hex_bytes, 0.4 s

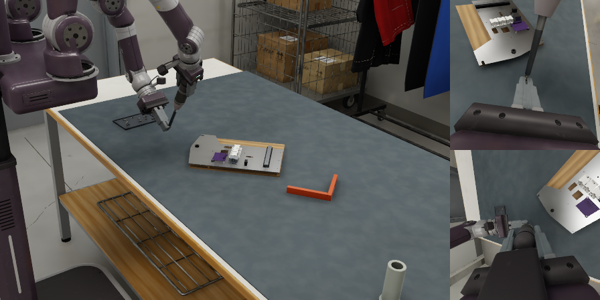R -111 607 1642, -11 84 54, 66 47 -59, 39. L -185 780 1715, 51 67 -54, -72 -1 -69, 2. Base. Camera 845, 1 45 89, 100 -2 0

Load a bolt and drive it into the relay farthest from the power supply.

7F77FE822800800800B13800800800800800800FFE800800800
